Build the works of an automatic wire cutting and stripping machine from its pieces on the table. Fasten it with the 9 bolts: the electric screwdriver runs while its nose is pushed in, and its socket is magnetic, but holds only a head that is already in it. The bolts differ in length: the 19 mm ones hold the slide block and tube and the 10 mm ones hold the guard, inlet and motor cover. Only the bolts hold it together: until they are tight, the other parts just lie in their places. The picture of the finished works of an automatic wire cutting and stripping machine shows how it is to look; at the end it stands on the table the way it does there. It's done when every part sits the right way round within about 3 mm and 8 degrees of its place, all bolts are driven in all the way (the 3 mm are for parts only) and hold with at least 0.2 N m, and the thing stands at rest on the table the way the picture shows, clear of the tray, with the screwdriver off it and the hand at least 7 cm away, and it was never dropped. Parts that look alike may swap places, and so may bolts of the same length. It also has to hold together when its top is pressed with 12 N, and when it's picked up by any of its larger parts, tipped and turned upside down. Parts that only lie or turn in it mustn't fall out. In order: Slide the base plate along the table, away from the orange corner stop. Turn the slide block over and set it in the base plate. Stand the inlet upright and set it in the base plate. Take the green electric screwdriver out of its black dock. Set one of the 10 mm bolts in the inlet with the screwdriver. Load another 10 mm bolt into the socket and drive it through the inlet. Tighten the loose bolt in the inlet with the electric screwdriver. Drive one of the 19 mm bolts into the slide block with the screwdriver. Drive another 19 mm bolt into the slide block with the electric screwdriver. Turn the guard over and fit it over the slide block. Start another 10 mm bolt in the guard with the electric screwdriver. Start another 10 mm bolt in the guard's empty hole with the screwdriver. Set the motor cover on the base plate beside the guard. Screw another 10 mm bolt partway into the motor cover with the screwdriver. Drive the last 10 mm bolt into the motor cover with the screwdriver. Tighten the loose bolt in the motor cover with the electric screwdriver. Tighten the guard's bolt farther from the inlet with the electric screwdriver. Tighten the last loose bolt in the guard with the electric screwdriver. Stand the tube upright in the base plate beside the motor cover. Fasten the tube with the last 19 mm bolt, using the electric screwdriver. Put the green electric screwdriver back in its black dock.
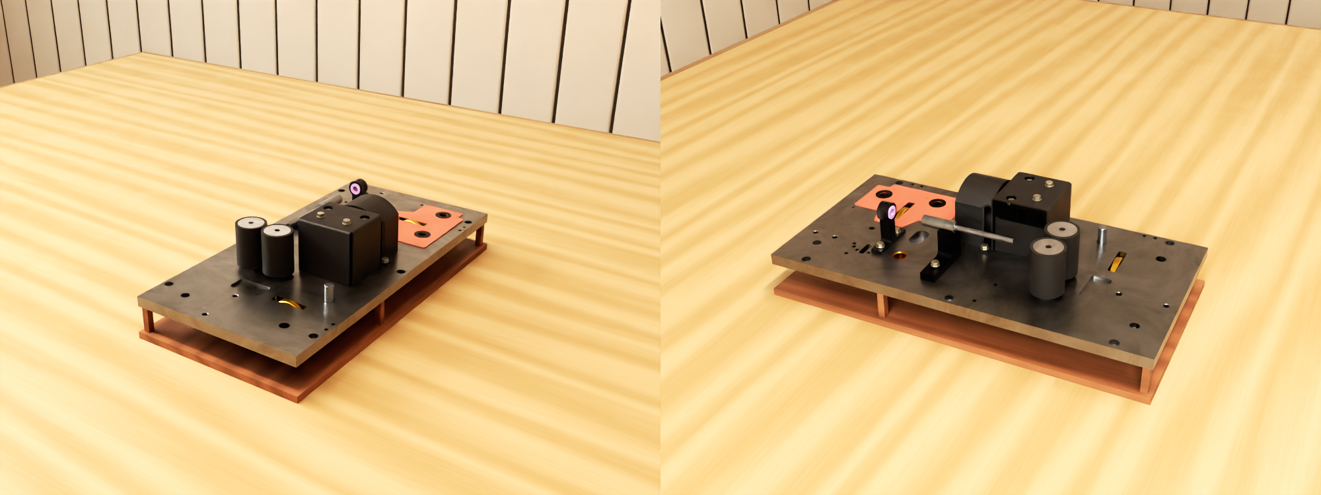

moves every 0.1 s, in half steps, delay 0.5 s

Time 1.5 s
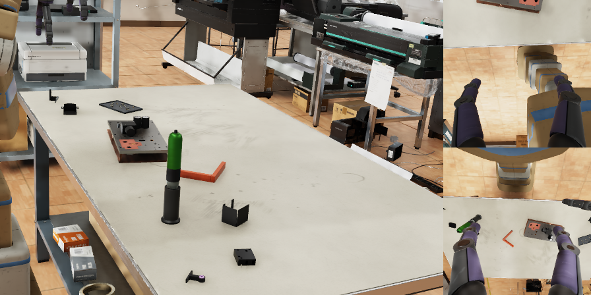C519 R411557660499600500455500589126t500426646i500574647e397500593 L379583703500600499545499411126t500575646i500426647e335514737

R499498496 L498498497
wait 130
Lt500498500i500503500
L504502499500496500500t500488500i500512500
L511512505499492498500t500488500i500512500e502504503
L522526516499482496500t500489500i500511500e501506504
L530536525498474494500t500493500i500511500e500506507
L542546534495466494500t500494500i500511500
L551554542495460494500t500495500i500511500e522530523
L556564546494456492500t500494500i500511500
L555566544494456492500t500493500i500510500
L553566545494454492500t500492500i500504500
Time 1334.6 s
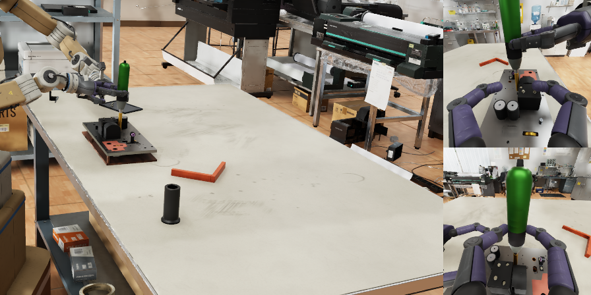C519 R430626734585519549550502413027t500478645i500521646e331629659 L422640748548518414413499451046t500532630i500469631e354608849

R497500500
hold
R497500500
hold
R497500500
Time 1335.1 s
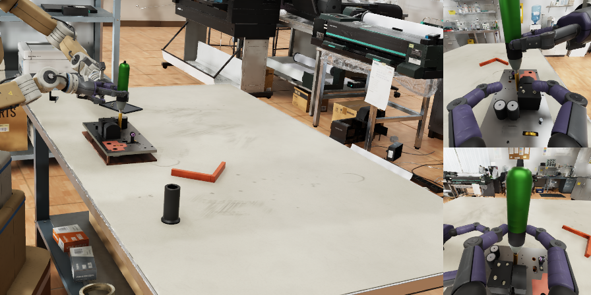C519 R430627734585519549550502413027t500478645i500521646e331629659 L422640748548518414413499451046t500532630i500469631e354608849

R497496500
hold
hold
hold
hold
hold
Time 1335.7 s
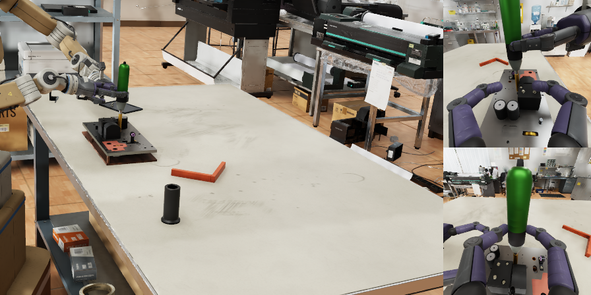C519 R429627734585519549550502413027t500478645i500521646e331629659 L422640748548518414413499451046t500532630i500469631e354608849

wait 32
R498494501
R498492501
R498490501
hold
hold
R497496500
R497498500
hold
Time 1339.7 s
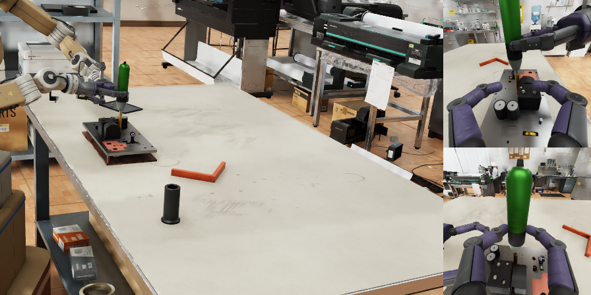C519 R430627734585519549550502413027t500478645i500521646e331629659 L422640748548518414413499451046t500532630i500469631e354608849

R497498500
R497500500
hold
hold
R496498501
R496500501
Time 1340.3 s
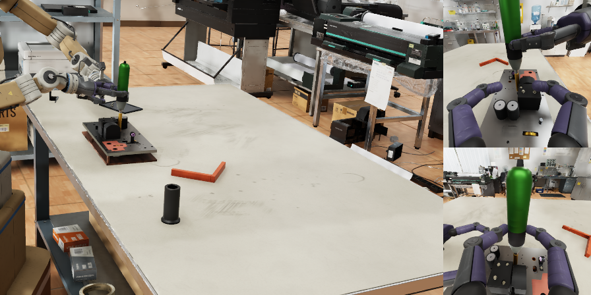C519 R430627734585519549550502413027t500478645i500521646e331629659 L422640748548518414413499451046t500532630i500469631e354608849

R497502502
R497496500
hold
R499496498
hold
hold
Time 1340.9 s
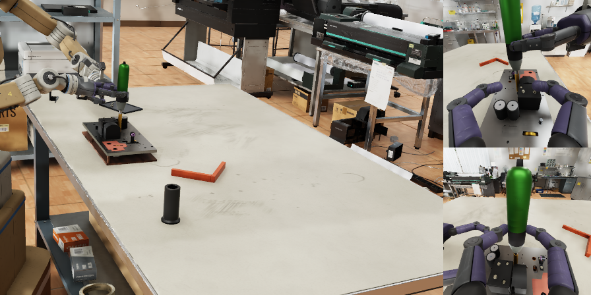C519 R429627734585519549550502413027t500478645i500521646e331629659 L422640748548518414413499451046t500532630i500469631e354608849

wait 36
R497492500
hold
hold
R500494500
hold
R498496501
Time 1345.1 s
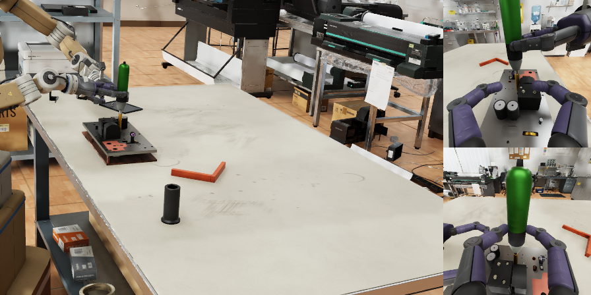C519 R429627734585519549550502413027t500478645i500521646e331629659 L422640748548518414413499451046t500532630i500469631e354608849

R497500502
hold
hold
R497498500
hold
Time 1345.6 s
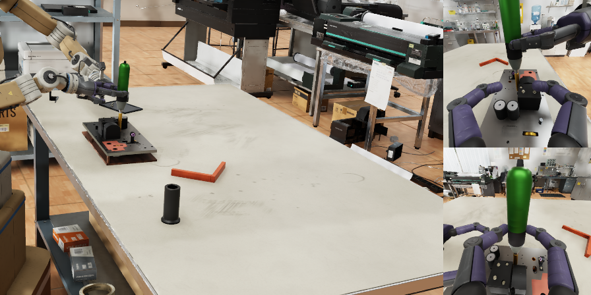C519 R430627734585519549550502413027t500478645i500521646e331629659 L422640748548518414413499451046t500532630i500469631e354608849

R496498501
R497500502
R498500501
hold
R499498498
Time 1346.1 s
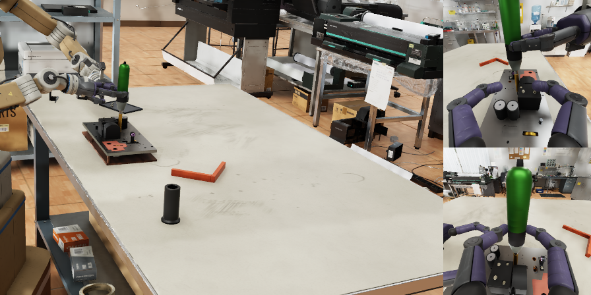C519 R430627734585519549550502413027t500478645i500521646e331629659 L422640748548518414413499451046t500532630i500469631e354608849

R497498500
R497500500
hold
R497498500
hold
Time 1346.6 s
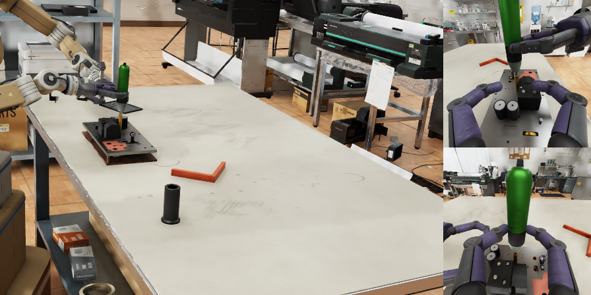C519 R430628734585519549550502413027t500478645i500521646e330629659 L422640748548518414413499451046t500532630i500469631e354608849

R497496500
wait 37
R497494500
R497492500
hold
hold
hold
hold
R497496500
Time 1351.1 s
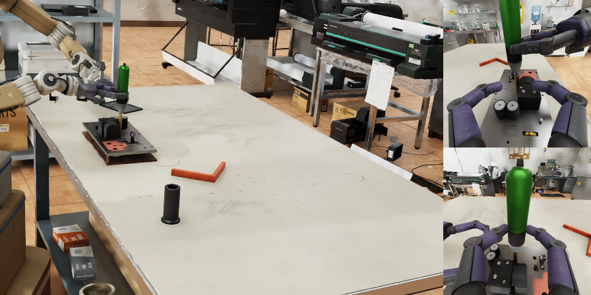C519 R429629734585519549550502413027t500478645i500521646e330629659 L422640748548518414413499451046t500532630i500469631e354608849

R497498500
hold
R497498500
R497498500
R497500500
hold
R498500501
R498502501
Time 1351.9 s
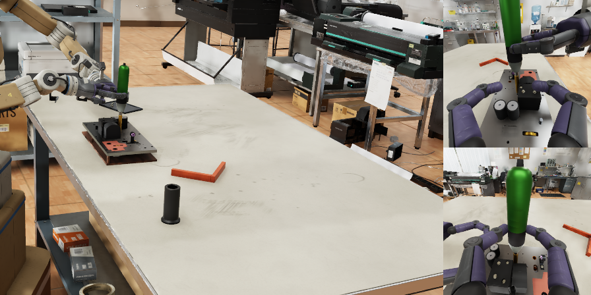C519 R429628734585519549550502413027t500478645i500521646e330629659 L422640748548518414413499451046t500532630i500469631e354608849

R497496500
Rt500527488
hold
hold
hold
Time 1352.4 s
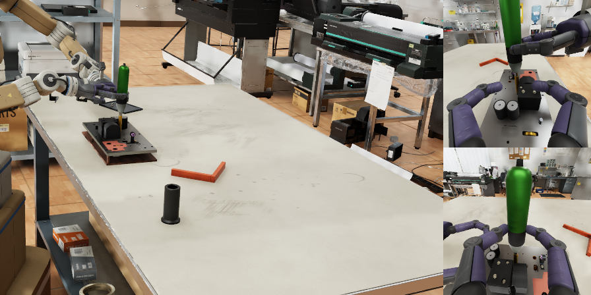C519 R429629734585519549550502413027t500478645i500521646e330630659 L422640748548518414413499451046t500532630i500469631e354608849

hold
hold
hold
hold
hold
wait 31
